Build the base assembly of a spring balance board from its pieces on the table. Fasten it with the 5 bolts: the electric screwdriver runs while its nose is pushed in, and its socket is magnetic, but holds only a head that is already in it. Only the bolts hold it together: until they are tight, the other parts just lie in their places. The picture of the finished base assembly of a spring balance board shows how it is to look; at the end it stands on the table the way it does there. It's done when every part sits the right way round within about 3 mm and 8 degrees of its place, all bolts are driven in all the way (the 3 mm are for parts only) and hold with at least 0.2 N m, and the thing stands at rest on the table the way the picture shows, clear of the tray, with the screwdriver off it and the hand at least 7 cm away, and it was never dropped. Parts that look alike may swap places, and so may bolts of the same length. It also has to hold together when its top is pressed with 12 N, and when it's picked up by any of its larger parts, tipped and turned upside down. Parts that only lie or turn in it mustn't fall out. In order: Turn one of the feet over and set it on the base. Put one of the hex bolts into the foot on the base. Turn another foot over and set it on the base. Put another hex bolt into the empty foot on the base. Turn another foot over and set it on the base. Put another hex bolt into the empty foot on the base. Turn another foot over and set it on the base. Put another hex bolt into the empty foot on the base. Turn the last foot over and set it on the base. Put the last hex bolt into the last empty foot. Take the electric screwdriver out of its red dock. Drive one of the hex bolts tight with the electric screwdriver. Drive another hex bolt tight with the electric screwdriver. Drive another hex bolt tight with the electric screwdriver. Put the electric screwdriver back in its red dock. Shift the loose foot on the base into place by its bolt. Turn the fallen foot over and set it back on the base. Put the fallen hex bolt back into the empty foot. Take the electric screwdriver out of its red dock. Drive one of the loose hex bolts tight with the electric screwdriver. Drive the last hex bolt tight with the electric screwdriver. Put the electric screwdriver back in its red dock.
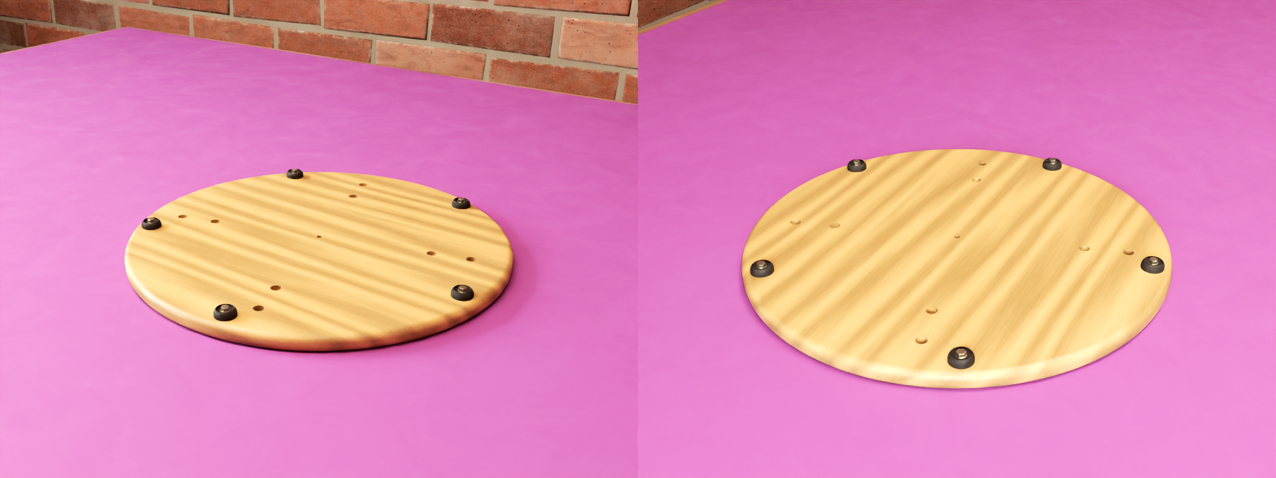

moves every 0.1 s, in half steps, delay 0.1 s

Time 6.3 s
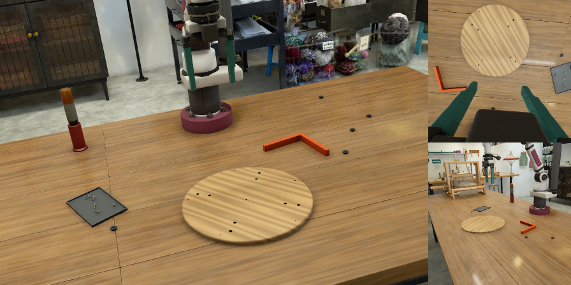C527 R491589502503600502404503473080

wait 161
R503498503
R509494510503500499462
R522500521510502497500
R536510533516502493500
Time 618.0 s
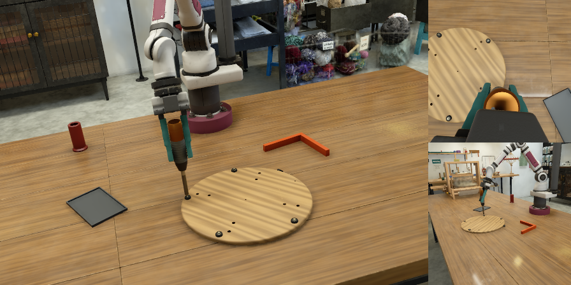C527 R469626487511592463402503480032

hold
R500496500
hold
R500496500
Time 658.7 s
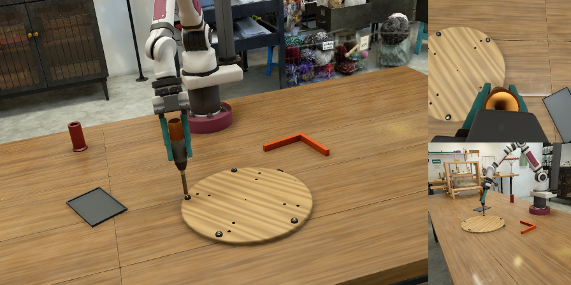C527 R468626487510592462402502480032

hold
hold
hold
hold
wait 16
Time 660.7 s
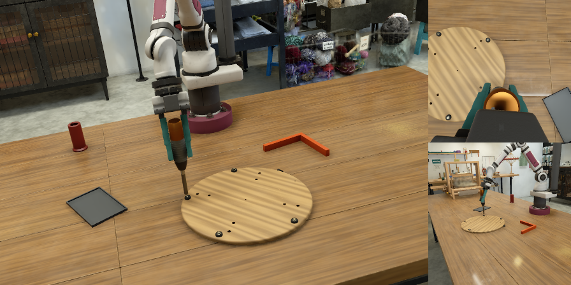C527 R468626487510592462402502480032

hold
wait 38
R502498501
hold
hold
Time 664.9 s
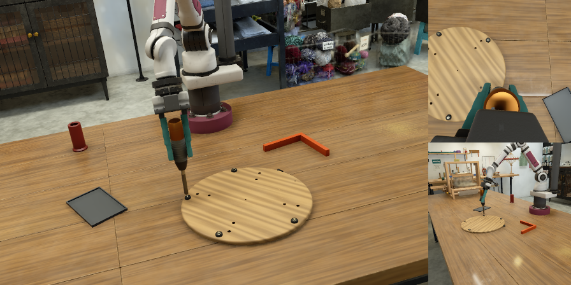C527 R469626487510592462402502480032

R503498499
hold
hold
R500498500498500499500
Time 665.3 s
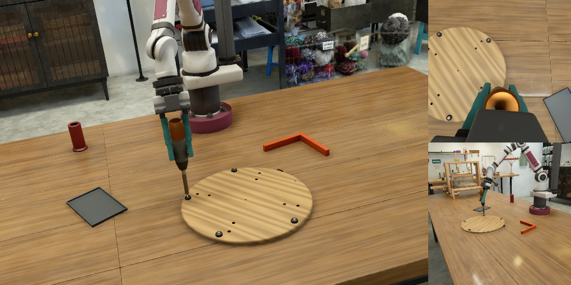C527 R469626487510592462402502480032

hold
hold
hold
hold
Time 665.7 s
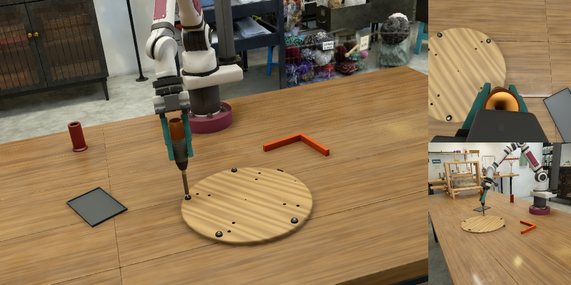C527 R469626487510592462402502480032

hold
hold
hold
hold
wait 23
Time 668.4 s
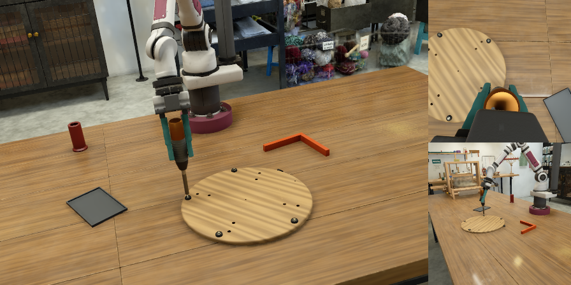C527 R469626487510592462402502480032

hold
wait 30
R500496500
R502494501
R502494501
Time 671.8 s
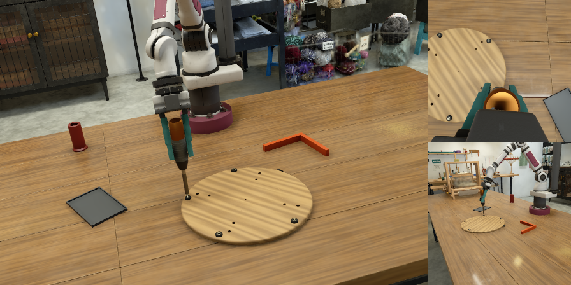C527 R469625487510592462402502480032

R500496500500496500500
R501496498500490500500
R503496499500480500500
R504498501500470500500
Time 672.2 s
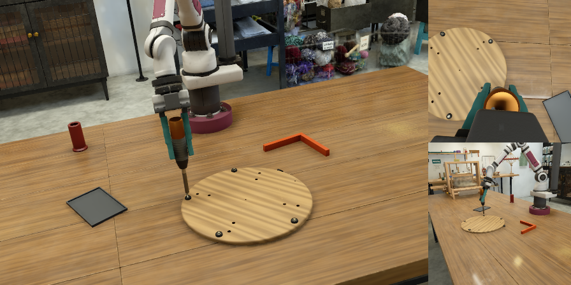C527 R469625487512592462403502475032

R502498501500464500500
R502498501500464500500
R504498501500464500500
R504498501501466498500
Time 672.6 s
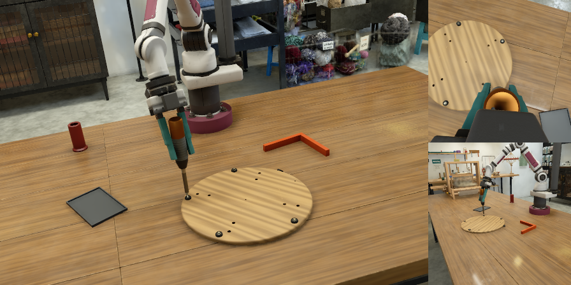C527 R470625487521592467413502451032

R502498501500474500500
R500498500500480500500
R500498500500488500500
R501500503500494500500
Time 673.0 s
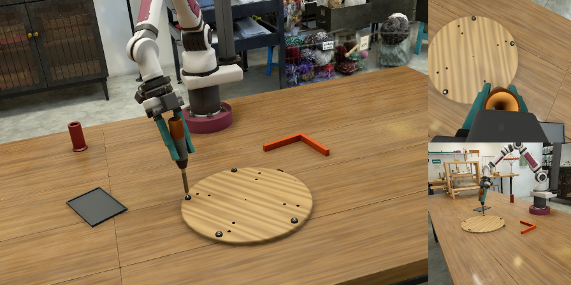C527 R470624487527592471424503435032

hold
R500498500500498500500
hold
hold
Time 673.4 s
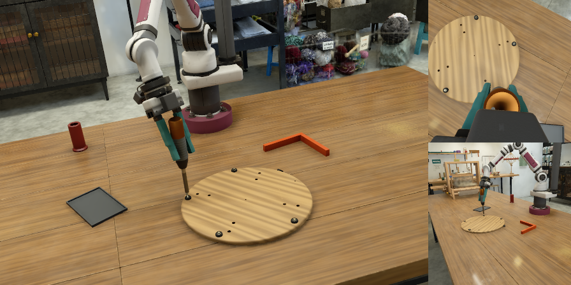C527 R470624487528592472425502434032

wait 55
R499498502499500497500
R496494505497500497500
R492492510494500493500
R489490511489500489500
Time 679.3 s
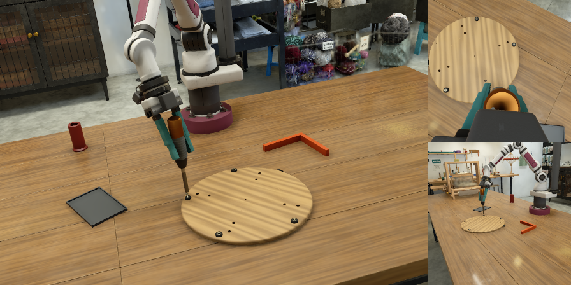C527 R470624488530591470425503434032

R489490513487500489500
R486492514489500489500
R489496511491500490500
R493498506492500493500
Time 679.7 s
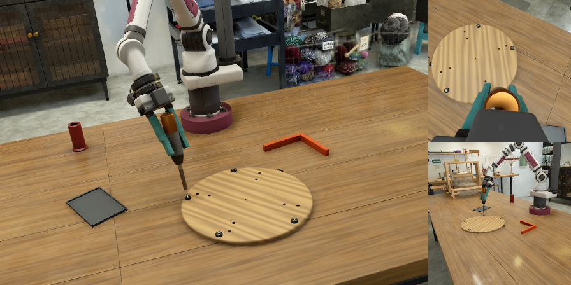C527 R467622491538584462425503433032

R494498504495502496500
hold
R499498502
hold
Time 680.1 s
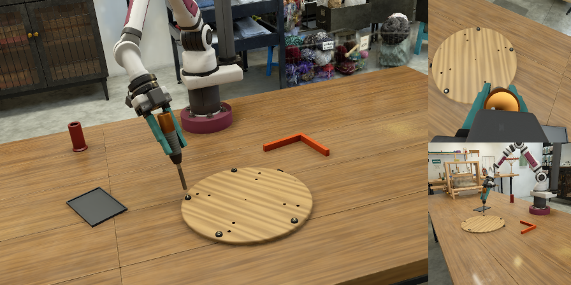C527 R466622492539583460425503434032

hold
hold
R500498500498500499500
hold
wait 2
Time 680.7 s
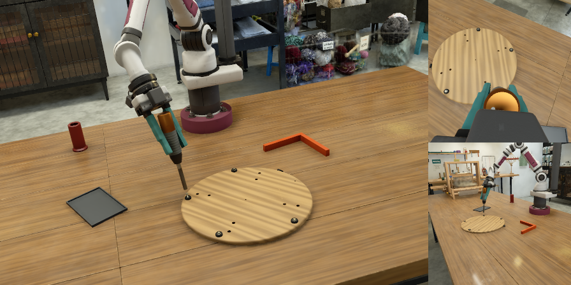C527 R466622492539582459425503434032

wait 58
R499500502
R499502502502498501500
R499504502
R501504503
R501504503
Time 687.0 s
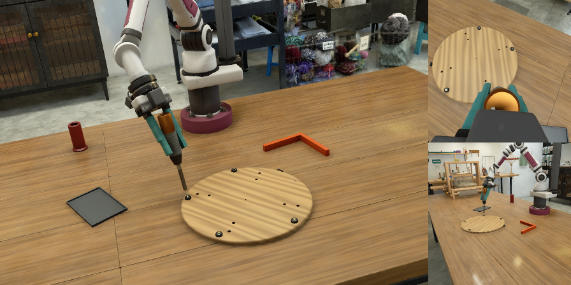C527 R466623492539583460426503433032

R499506502
R500506500
hold
hold
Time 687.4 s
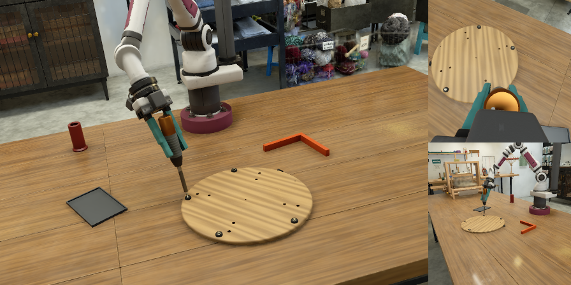C527 R466625492539583460426503433032

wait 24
R502500501
hold
R502502501
R500504500
hold
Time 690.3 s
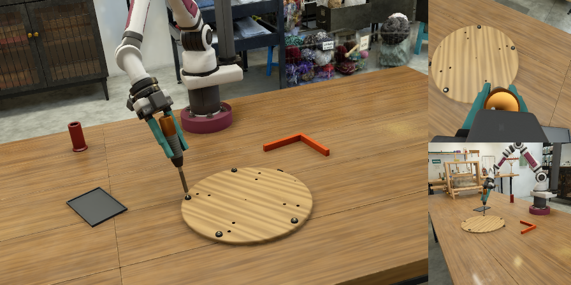C527 R467625492539583460425503433032

R500502500
R500502500
hold
R499502502
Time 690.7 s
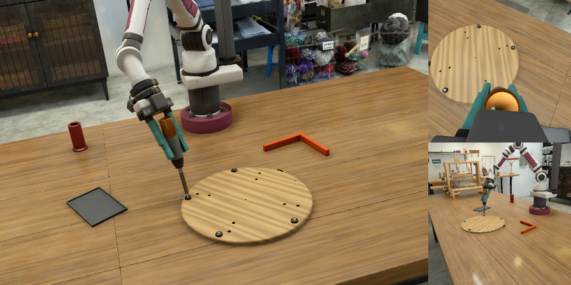C527 R466626492539583460425503433032

hold
hold
hold
hold
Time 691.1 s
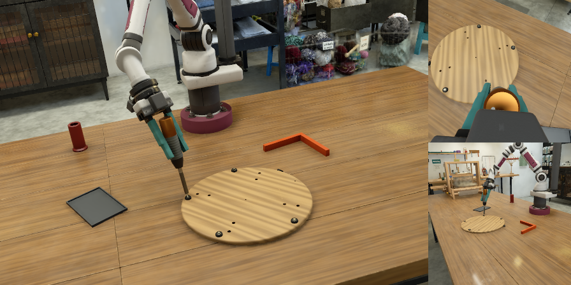C527 R466626492539583460426503433032

hold
hold
hold
hold
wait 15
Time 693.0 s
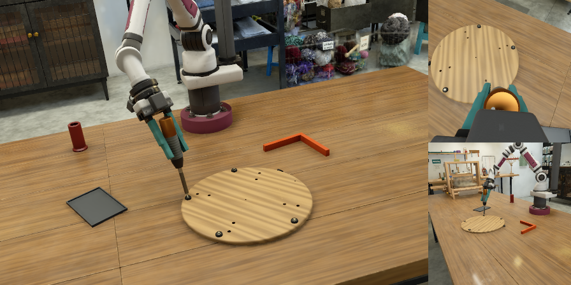C527 R466626492539583460426503433032

hold
hold
hold
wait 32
R501504498499500502500
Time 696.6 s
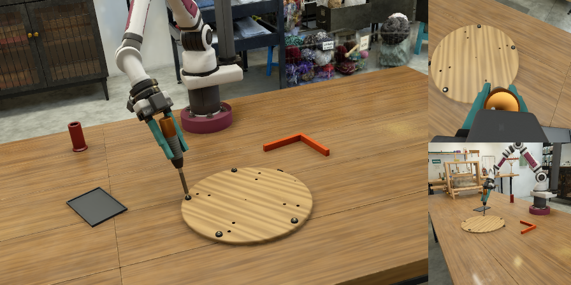C527 R466626492539583460426503433032

R501506498
hold
R500506500
hold
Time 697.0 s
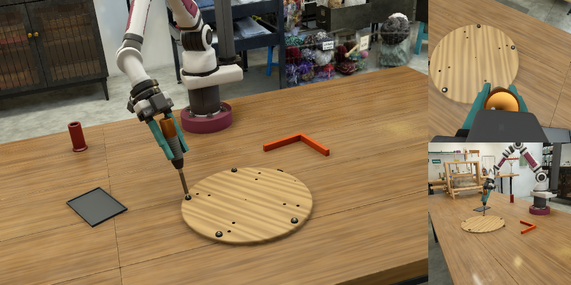C527 R466626492539583459425502433032

hold
R500506500
hold
R502506501
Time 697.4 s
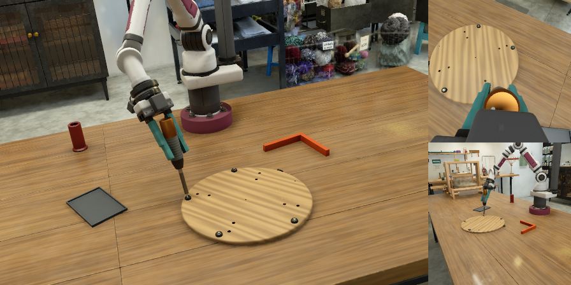C527 R466626492539582459425502433032

R502506501
R502508501
hold
hold
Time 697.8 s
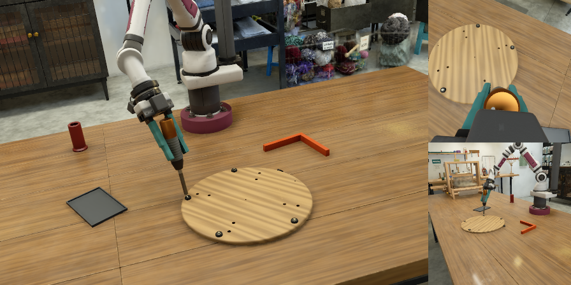C527 R466627492538583458425501433032

hold
hold
hold
hold
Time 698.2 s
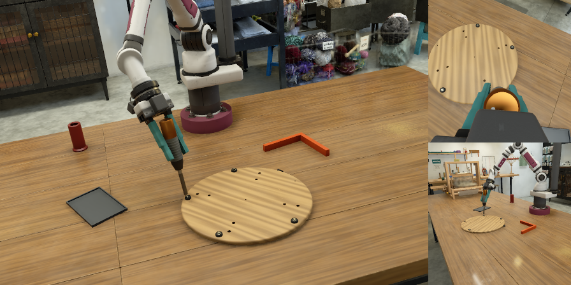C527 R466627492538583458425501433032

hold
hold
hold
hold
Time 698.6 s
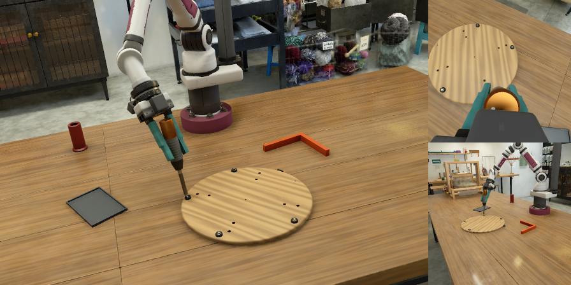C527 R466627492538583458425501433032

R502502501
R502500501
R501498503
R501498503
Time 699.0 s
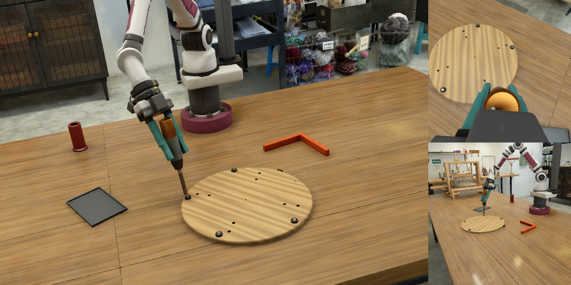C527 R466626492538583459425501434032

R501498503
R501496503
hold
R500496500
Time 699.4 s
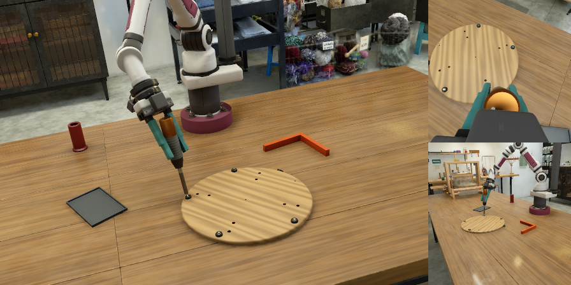C527 R466626492539583459425502433032

hold
hold
hold
hold
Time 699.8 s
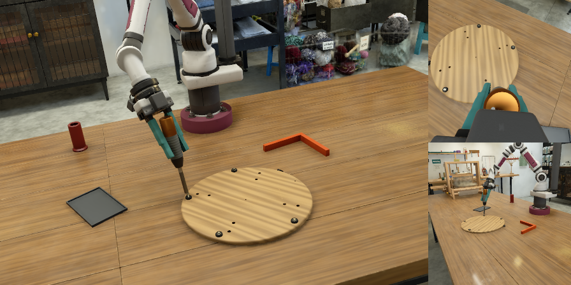C527 R466625492539583460425502433032

hold
hold
hold
hold
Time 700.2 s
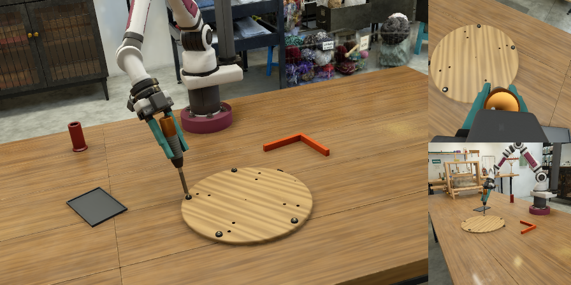C527 R466625492539583460425502433032

hold
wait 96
R500496500
hold
R497494501
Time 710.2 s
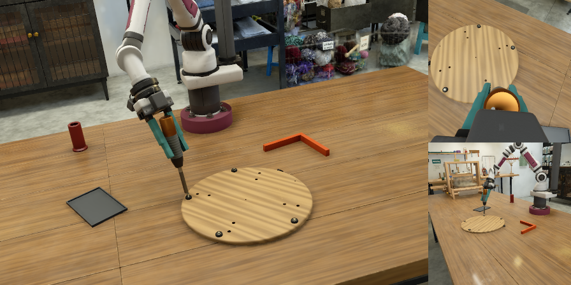C527 R466625492538583459425502433032

hold
R500494500
R502494501
R503492497503500503500
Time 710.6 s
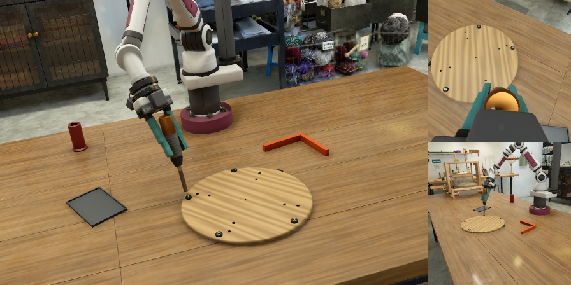C527 R466624492538583460425502433032

R505490493509500505500
R508486490512500509500
R509484488511500511500
R509484487511500511500
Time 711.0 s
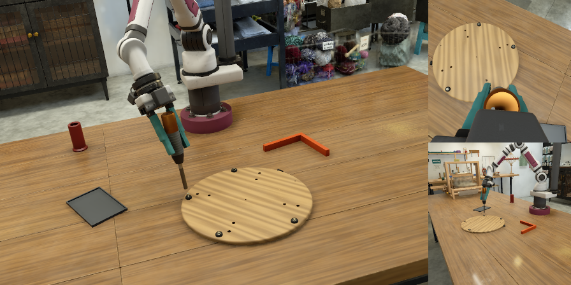C527 R468622491534587465425503433032

R507486488512500509500
R505490491509500505500
R504492495505500504500
hold
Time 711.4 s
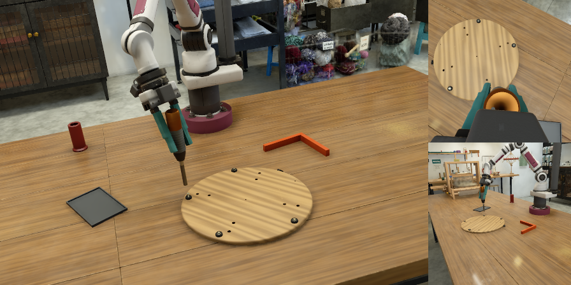C527 R469620489529591472425503433032

hold
hold
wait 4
R500498500502500501500
hold
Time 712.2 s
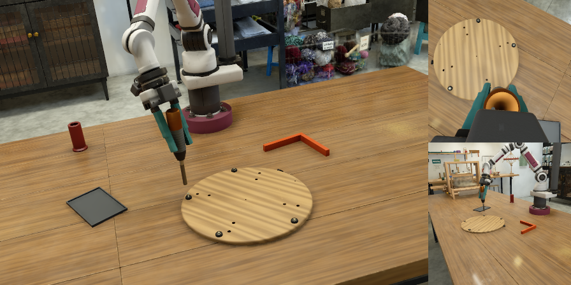C527 R470619488529592472425503434032

hold
hold
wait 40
R495492502500502500500
R489486506500504500500
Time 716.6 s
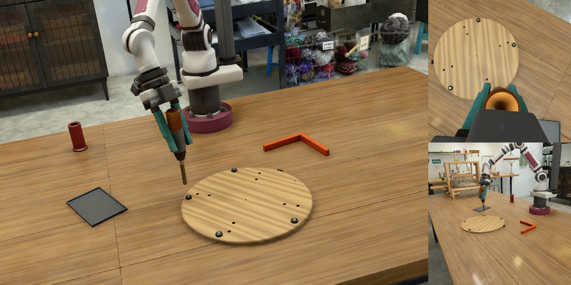C527 R470619488528592473425504434032

R473482515503510499500
R456484526505516498500
R437488540506524496500
R424490552508530495500
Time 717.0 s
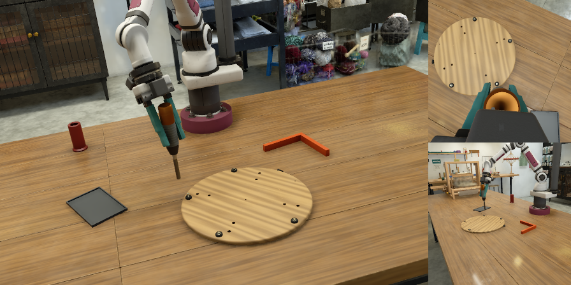C527 R464616492528592472421505439032

R420494563510532495500
R419496572510534495500
R421494577508536495500
R422494579508536497500
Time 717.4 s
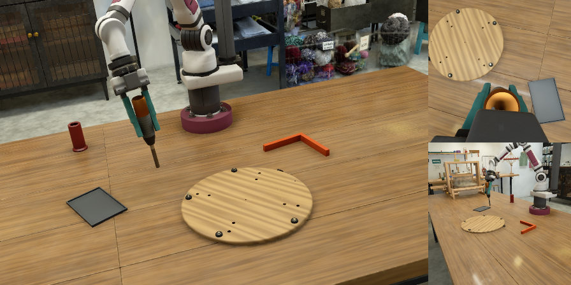C527 R448615504525592471409512460032

R426492581508536497500
R428488582507538498500
R429486580506538500500
R427486579506538502500
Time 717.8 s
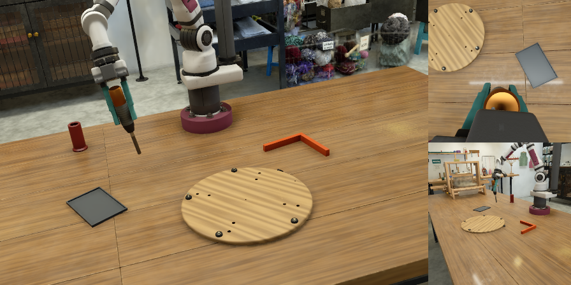C527 R432613521520593468402516486032

R424486574505536504500
R421484570502538505500
R418482567502538507500
R418482569501536509500
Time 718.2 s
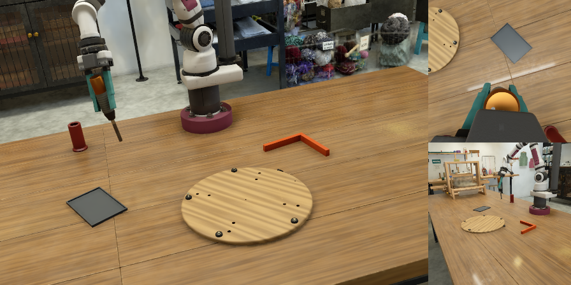C527 R416610537510593465402515513032

R417482571503536510500
R418484574501536509500
R420488574501536509500
R421490577501536509500
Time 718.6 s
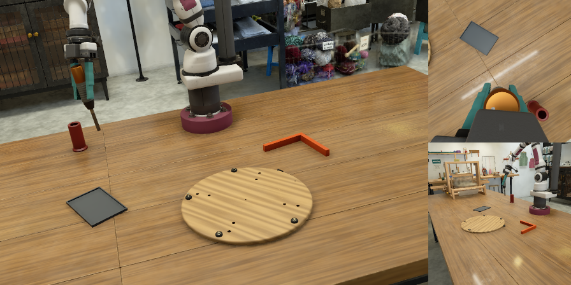C527 R399606551495593464408510538032

R426494581501536509500
R432500583501534509500
R439506575502530507500
R450510562500526504500
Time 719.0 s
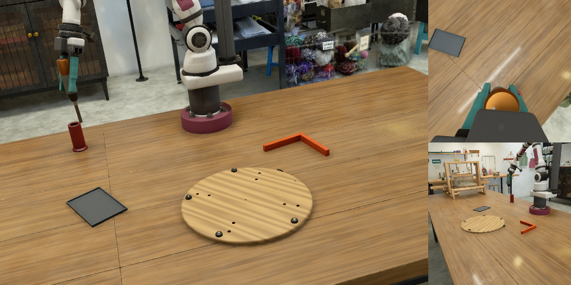C527 R383605568481592467420506560032

R469522542500518504500
R487534518
R496540505502504501500
R501540503
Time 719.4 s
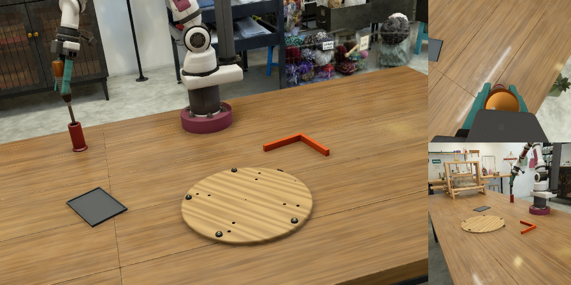C527 R376610577475592469429504570032

R503540503
R501538503
R500538500
R500536500
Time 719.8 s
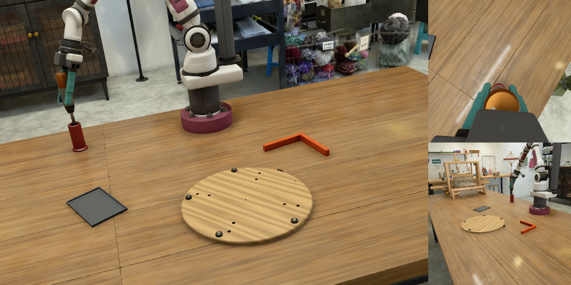C527 R376619577475592470430504571032

R502530501
R502524501
R501514503
hold
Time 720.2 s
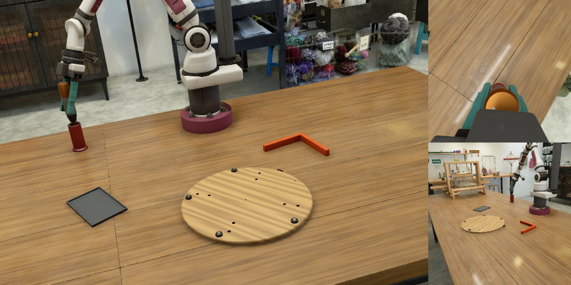C527 R376626577475592470430504571032

R500498500
hold
hold
hold
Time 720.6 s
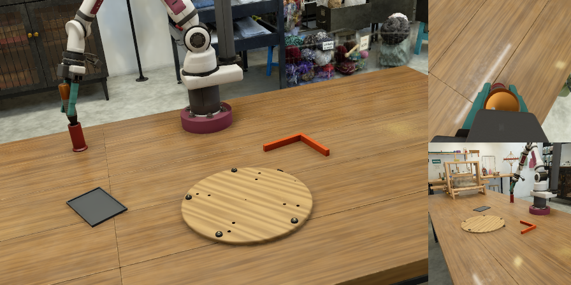C527 R376627577475592470430504571032

R503500503
R505500504
hold
R503500503
R505500504
